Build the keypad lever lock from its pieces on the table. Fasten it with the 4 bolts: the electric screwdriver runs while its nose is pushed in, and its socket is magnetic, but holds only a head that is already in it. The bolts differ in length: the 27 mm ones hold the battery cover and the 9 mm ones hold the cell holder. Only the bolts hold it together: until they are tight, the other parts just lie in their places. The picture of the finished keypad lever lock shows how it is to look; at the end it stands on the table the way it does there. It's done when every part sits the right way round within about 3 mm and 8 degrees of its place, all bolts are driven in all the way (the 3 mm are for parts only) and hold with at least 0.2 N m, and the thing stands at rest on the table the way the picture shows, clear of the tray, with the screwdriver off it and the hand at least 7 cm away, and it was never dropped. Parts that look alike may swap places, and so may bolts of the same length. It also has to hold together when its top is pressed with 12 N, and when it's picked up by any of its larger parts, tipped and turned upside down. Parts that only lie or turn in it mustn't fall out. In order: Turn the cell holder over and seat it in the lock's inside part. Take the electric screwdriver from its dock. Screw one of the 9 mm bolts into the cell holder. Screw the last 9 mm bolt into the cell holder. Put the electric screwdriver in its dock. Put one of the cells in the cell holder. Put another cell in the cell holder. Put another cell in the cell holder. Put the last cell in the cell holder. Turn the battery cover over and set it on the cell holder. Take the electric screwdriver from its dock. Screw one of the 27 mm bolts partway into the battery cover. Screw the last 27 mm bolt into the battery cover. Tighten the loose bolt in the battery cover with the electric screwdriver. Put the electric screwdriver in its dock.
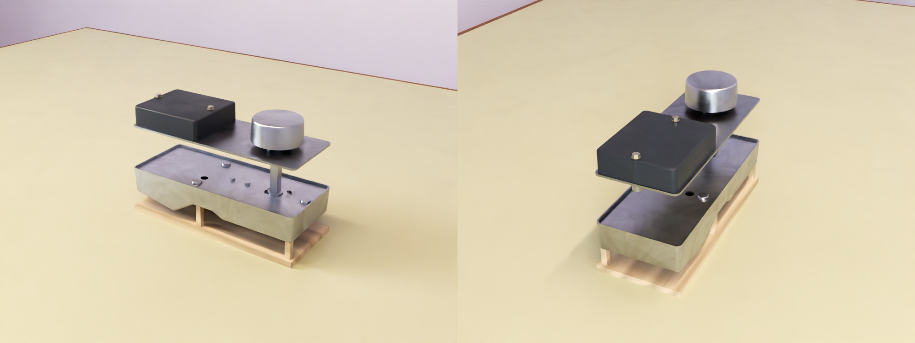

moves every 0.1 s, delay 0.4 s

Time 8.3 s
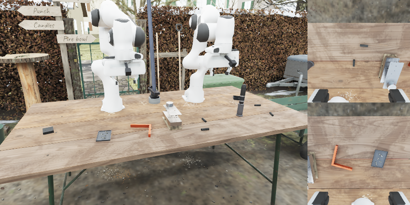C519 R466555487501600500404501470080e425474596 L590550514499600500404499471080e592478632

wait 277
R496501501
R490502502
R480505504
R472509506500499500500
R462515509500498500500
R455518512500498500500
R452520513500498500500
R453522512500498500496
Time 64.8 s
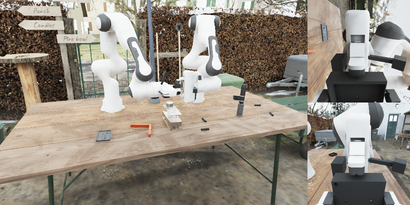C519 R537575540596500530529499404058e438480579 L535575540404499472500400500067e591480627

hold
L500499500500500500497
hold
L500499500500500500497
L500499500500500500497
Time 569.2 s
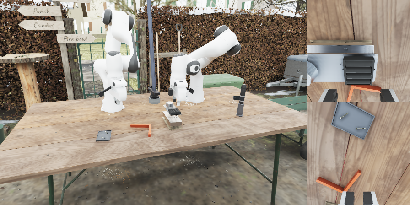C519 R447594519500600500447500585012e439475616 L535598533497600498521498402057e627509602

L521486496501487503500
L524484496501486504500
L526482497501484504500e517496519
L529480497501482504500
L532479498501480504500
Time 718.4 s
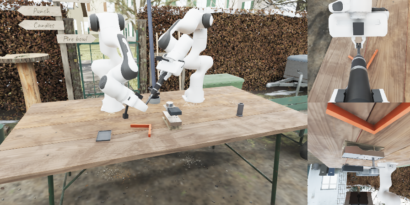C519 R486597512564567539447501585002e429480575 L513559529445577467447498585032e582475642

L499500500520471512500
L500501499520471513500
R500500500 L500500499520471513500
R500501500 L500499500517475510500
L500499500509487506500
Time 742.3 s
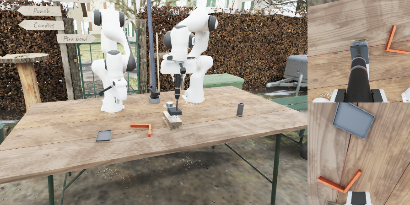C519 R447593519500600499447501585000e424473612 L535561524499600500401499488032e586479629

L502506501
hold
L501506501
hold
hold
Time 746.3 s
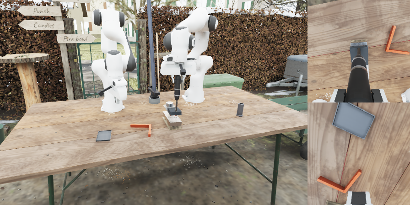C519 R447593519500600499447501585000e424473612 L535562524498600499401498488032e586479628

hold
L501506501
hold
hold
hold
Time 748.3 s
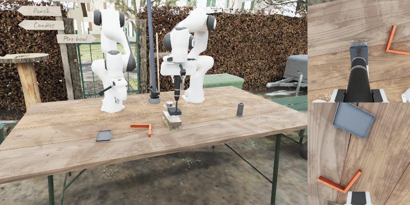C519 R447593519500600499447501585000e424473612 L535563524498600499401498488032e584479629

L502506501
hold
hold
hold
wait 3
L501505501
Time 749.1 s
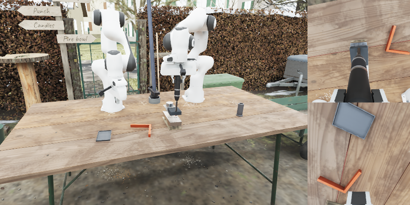C519 R447593519500600499447501585000e424473612 L535563524498600499401498488032e584479629

hold
hold
hold
hold
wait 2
L502505501
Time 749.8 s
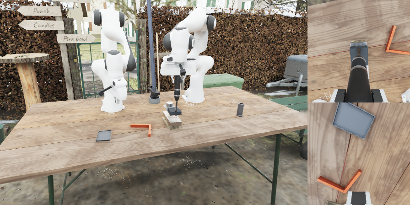C519 R447593519500600499447501585000e424473612 L535563524498600499401498488032e584479629

L502503501
L502501502
L502498502
L502495504
L501492507
L498488512
L494487519
L493491522
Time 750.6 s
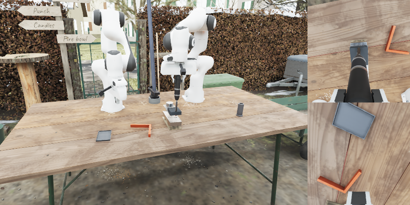C519 R447593519500600499447501585000e424473612 L535562524497600499401497488032e584479630

L494495523
L495497521
L496497515
L497497510
hold
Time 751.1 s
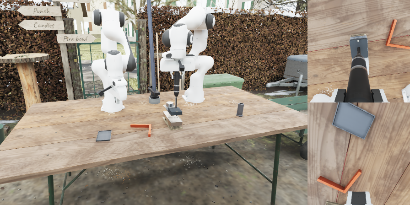C519 R447593519500600499447501585000e424473612 L534558533499600500401499488032e584476639

hold
L500500500
hold
hold
hold
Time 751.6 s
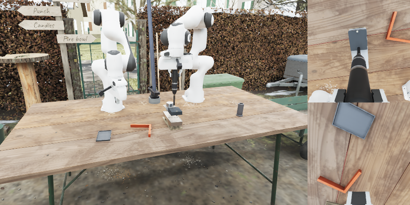C519 R447593519500600499447501585000e424473612 L532557539499600500401499488032e583475643

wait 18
L500499501
L500501503
L500503504
L500504504
L500503504
L499502503
L499502502
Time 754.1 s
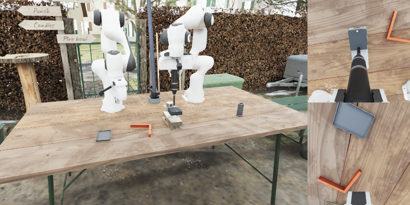C519 R447593519500600499447501585000e424473612 L532558540499600500401499488032e583475643

L500502500
L500503500
L500503499
L500499500
hold
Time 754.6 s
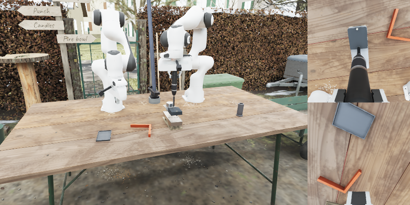C519 R447593519500600499447501585000e424473612 L532560541499600500401499488032e583475644

hold
hold
hold
hold
hold
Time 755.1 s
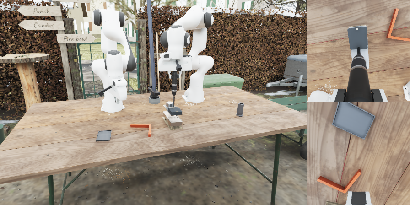C519 R447593519500600499447501585000e424473612 L532560541499600500401499488032e583475644

hold
hold
L500499499
L499500498
L500500500
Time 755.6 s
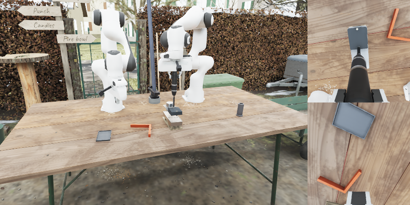C519 R447593519500600499447501585000e424473612 L532560541499600500401499488032e583475644

L503499504
L502499503
L498500500
L498500498
L503500499
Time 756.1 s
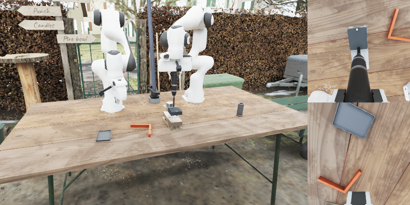C519 R447593519500600499447501585000e424473612 L532561541499600500401499488032e583475643

L504501500499510501500
L500500500500525500500
L497500500500535499500
L498501500500538500500
L500501500500538501500
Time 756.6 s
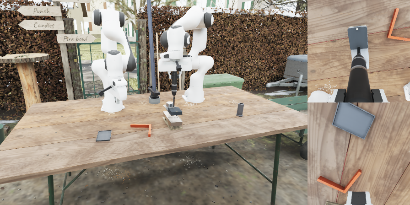C519 R447593519500600499447501585000e424473612 L533560541499600500401499489032e583475644

L500501501500538500500
L500501501500538500500
L500501501500537500500
L500501500501527500500
L499501500500513499500
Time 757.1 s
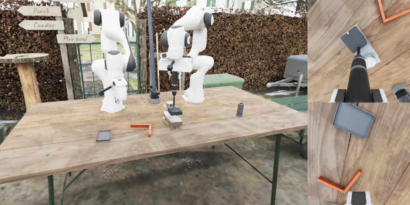C519 R447593519500600499447501585000e424473612 L533560541499600500415499553032e583475644

L500501500
hold
hold
hold
hold
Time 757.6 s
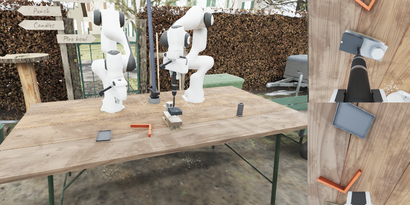C519 R447593519500600499447501585000e424473612 L532560541499600500449499586032e583475644

hold
L500500499
L499500498
L500500500
L502500503
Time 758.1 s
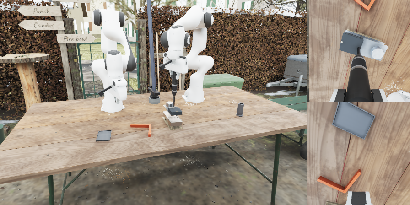C519 R447593519500600499447501585000e424473612 L532560541499600500449499586032e583475644

L500500501
L498500498
L499500498
L503500500
L501500501
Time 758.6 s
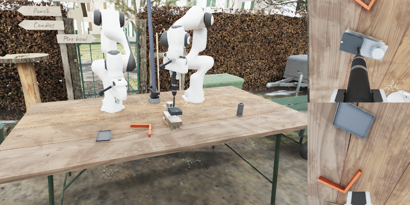C519 R447593519500600499447501585000e424473612 L533560541499600500449500586032e583475644

L497500500
L498500499
L503500498
L502500500
L498500503500498500500
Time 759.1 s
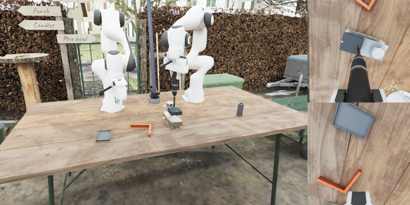C519 R447593519500600499447501585000e424473612 L533560541500600500449499586032e583475644

L497500503500485500500
L500501500501471500500
L501501498501463500500
L501501499500462500500
L501501500500462500500
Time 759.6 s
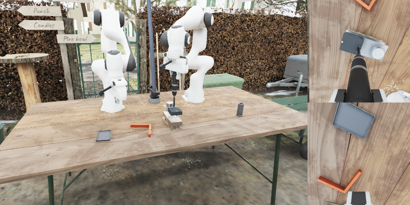C519 R447593519500600499447501585000e424473612 L532560541500600500445500584032e583475644

L501501500500463500500
L500501500500463500500
L500501500500464499500
L501501500500476499500
L501501500
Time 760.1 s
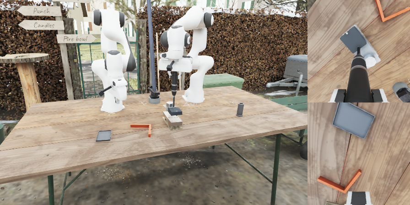C519 R447593519500600499447501585000e424473612 L532560541498600501404498530032e583475644

hold
hold
hold
hold
hold
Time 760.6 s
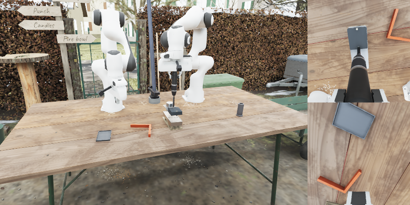C519 R447593519500600499447501585000e424473612 L532560541499600500401499487032e583475644

hold
L501502500
L501504500
L500504500
L500504500
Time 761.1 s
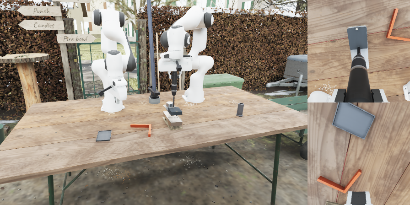C519 R447593519500600499447501585000e424473612 L532560541499600500401499488032e583475644

L500504500500500500500
hold
L500503500
L500504500
hold
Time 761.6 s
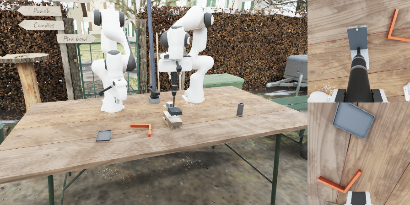C519 R447593519500600499447501585000e424473612 L532561541499600500401499488032e583475644

L500504500
hold
L500504500
L500504501
hold
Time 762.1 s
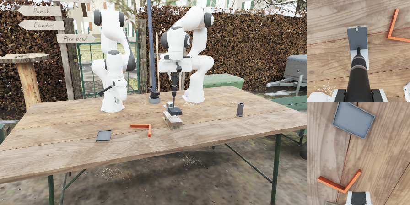C519 R447593519500600499447501585000e424473612 L532562541499600500401499488032e583475643

L500504500
L500505500
hold
hold
hold
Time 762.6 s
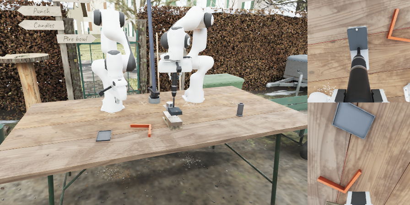C519 R447593519500600499447501585000e424473612 L532562541499600500401499488032e583475643

hold
L500505500
hold
hold
L501505501
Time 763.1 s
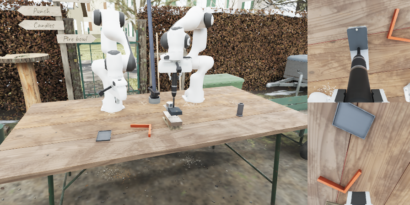C519 R447593519500600499447501585000e424473612 L532562541499600500401499488032e583475643

hold
hold
L500505500
hold
hold
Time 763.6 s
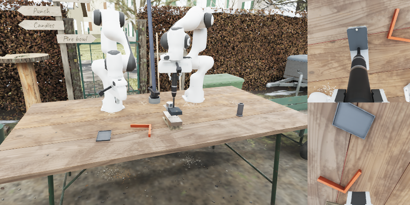C519 R447593519500600499447501585000e424473612 L532563541499600500401499488032e583475643

L500506501
hold
hold
hold
hold
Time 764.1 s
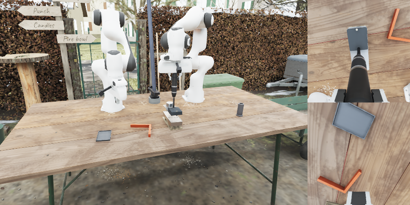C519 R447593519500600499447501585000e424473612 L532563541499600500401499488032e583475643

hold
hold
hold
hold
hold
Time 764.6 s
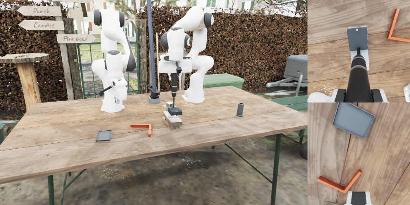C519 R447593519500600499447501585000e424473612 L532563541499600500401499488032e583475643

hold
hold
hold
hold
hold
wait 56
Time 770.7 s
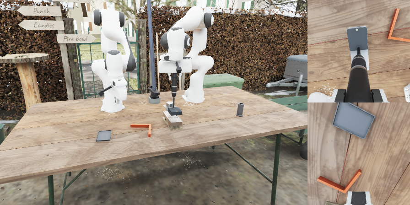C519 R447593519500600499447501585000e424473612 L532563541499600500401499488032e583475643

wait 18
L501503500
L501500500
L501495501
L503490502
L509483503
L519474505
L529472507
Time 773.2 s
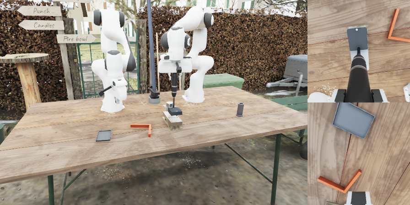C519 R447593519500600499447501585000e424473612 L532562541498600500401498488032e583475644

L538473510
L544478513
L548483515
L551488515
L552492515
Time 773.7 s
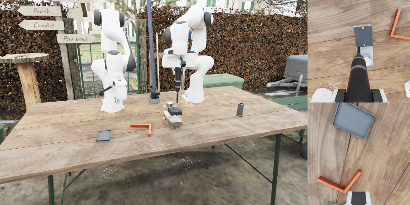C519 R447593519500600499447501585000e424473612 L542552544499600500401498488032e585473654

L552495516
L552496515
L551497514
L551499514
L551501515
